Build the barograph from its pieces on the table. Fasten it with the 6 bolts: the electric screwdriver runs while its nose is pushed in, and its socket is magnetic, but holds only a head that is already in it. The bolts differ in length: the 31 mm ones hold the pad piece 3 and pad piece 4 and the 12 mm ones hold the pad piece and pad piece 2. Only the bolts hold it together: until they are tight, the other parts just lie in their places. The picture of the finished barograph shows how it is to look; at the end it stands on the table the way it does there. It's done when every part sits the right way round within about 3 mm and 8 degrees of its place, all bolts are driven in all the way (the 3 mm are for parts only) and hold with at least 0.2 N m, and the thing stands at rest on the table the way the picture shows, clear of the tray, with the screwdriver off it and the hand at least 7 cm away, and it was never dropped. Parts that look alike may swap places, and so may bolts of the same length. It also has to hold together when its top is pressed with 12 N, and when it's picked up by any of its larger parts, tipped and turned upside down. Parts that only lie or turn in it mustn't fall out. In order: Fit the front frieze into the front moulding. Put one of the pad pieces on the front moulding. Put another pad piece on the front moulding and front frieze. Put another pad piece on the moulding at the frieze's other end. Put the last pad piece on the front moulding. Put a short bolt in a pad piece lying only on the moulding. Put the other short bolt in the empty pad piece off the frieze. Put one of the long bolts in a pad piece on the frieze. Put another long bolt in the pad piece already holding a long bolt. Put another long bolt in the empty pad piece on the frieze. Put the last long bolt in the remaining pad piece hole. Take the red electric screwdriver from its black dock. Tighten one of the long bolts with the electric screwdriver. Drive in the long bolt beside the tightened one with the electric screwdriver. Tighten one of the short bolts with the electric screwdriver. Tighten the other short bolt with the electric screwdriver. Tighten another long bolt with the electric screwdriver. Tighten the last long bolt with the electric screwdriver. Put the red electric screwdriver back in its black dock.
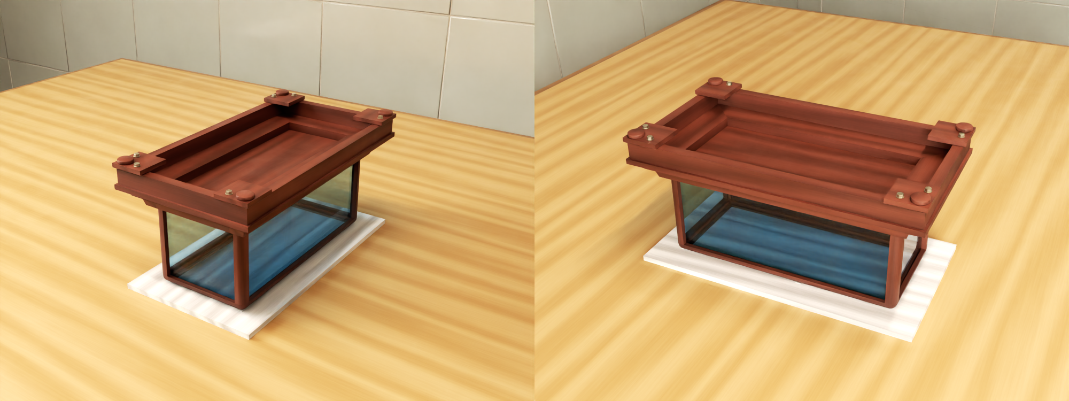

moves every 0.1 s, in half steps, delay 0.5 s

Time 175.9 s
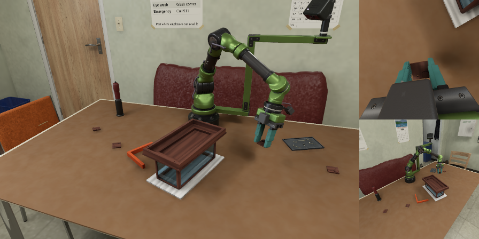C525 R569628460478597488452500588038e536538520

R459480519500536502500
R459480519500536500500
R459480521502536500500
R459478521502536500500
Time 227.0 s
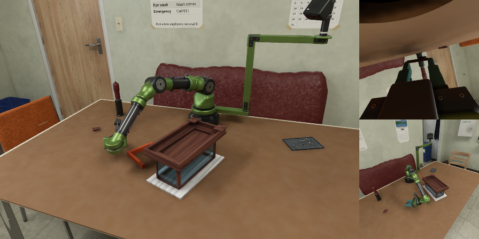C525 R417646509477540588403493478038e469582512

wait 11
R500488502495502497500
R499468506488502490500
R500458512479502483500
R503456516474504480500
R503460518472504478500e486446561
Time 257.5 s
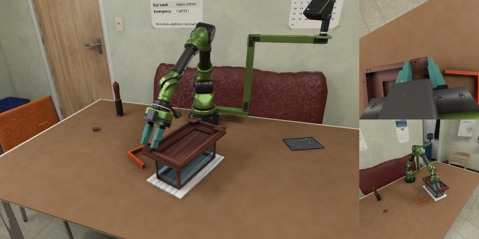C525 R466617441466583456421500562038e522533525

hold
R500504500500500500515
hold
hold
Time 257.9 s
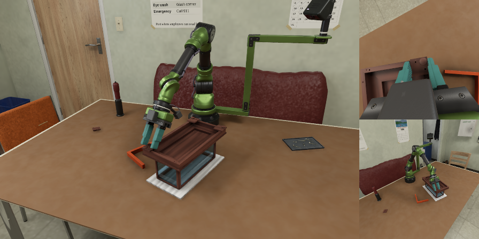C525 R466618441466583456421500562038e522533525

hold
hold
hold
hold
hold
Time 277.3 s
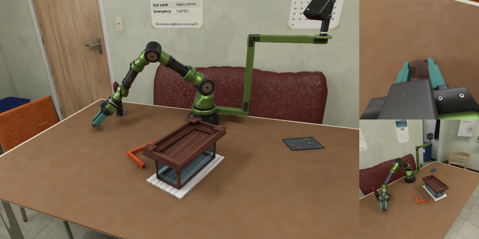C525 R380646550435565460456511589038e465555546

R532500488484506468500
R532498488486508468500
R533498490486508468500
R534500494488508468500
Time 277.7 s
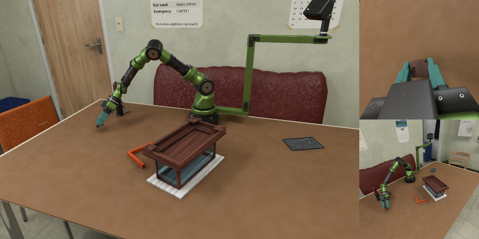C525 R386646547448571453464532588038e467552547

R534500494490508465500
R531498491490508465500
R531500491492510467500
R533502490494510466500
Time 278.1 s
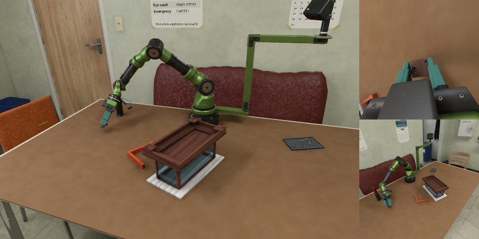C525 R393646544464577447479548585038e467552547

R533500490494510466500
R533500490496510466500
R533500490498508466500
R535500492498508466500
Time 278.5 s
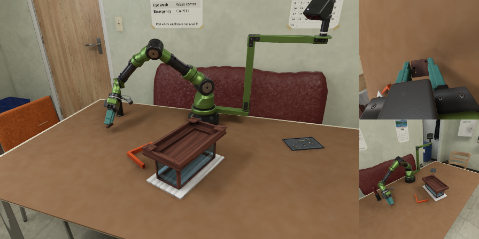C525 R401646543480580444499557582038e467552547

R534498494500510465500
R534496494502510465500
R533496492504510465500e496512487
R533496492504510467500
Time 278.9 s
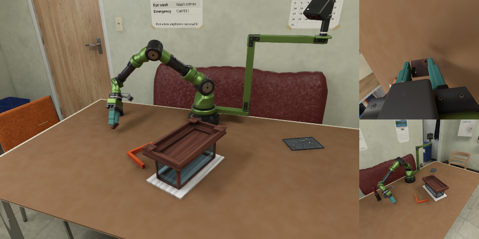C525 R409646541500582443522556580038e466554545

R534496494506510466500
R532496495506508466500
R532496495508508466500
R532498497510508466500
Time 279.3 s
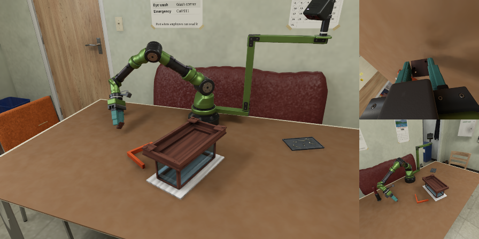C525 R416645540515581444540547579038e466555543

R532498497513508467500
R534498496513508467500
R530506499511508472500
R524516498512506476500
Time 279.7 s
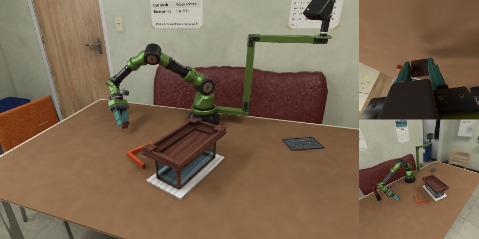C525 R423644538531579447556530577038e465557541

R516524497507504485500
R506528499503500493500
R502526500
R500518500
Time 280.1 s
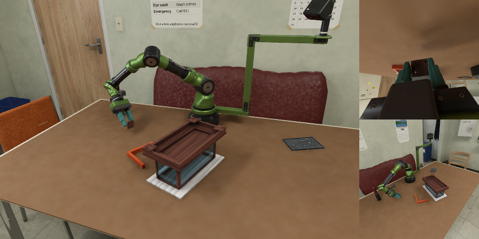C525 R431645538548574452566506575038e464560540

R500510502
R500506500
R500504500
hold
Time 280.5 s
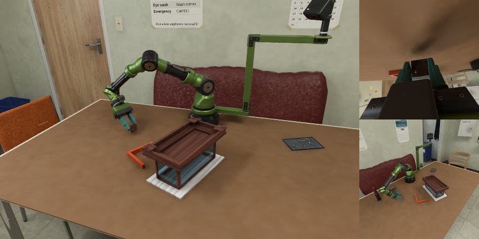C525 R432650538552572454566500575038e461564538

hold
hold
R500500500
R500502500
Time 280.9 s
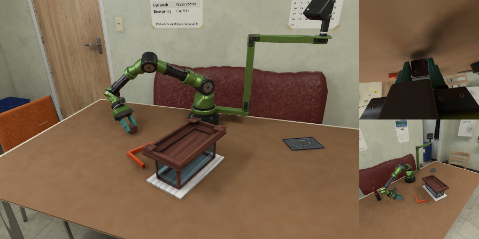C525 R432652538551572454566500575038e461565538

R500506500
R500508500
hold
hold
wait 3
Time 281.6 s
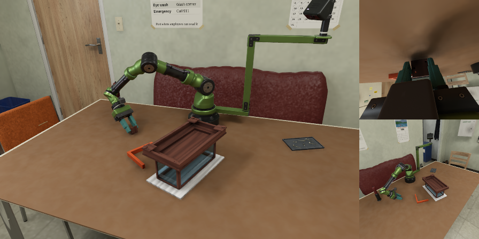C525 R432652538551572454566500575038e460566538

hold
hold
R498502502500502502516
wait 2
R500502500502500500500
hold
R500500500
hold
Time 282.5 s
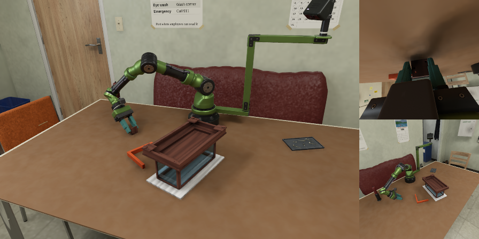C525 R432653538551572453567501574038e460566538

hold
hold
hold
hold
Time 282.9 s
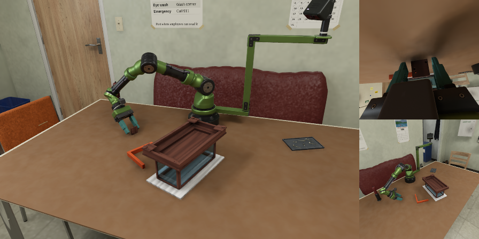C525 R432653538551573454567500574054e460566538

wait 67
R500488500
R500474498
R500454500502500502500
R502436502505500505500
R504430499514498512500
R504432499523498518500
R506440499526498522500
R506452497528498522500
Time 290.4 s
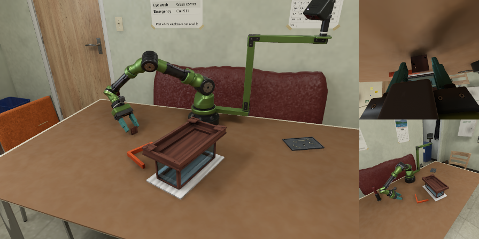C525 R432647538550573454567500574054e463562538

R503460495528498522500
R502466498526498524500
R502472498526500524500e566474470
R502476498526500524500
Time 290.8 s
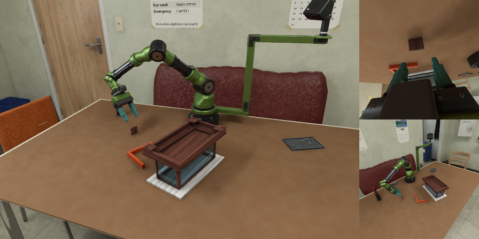C525 R433632538540585466566498575054e476549534

R502480498526498524500
R502484498527498526500
R502490498525500526500
R502494498525500526500
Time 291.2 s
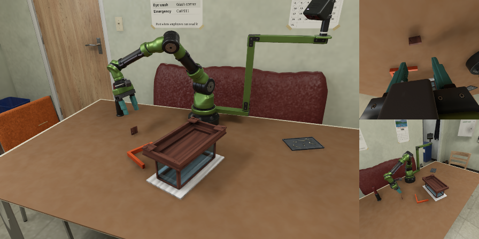C525 R434624537521597488567494574054e490541528

R502498498525498526500
R502504498525498526500
R502510498525500528500e555524452
R502512498523500528500
